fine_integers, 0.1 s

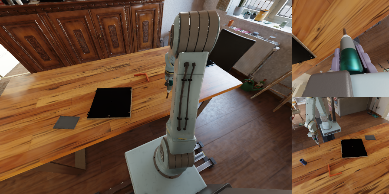R 448 -193 195, 1 0 -100, -49 -87 0, 35. Base. Camera 11 155 701, 59 -25 -77, -39 -92 0
44793,-19316,19475,30399,-7868,135,3526,0,0,0

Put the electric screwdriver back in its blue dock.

45203,-20098,21462,30424,-7734,140,2597,1,7,0
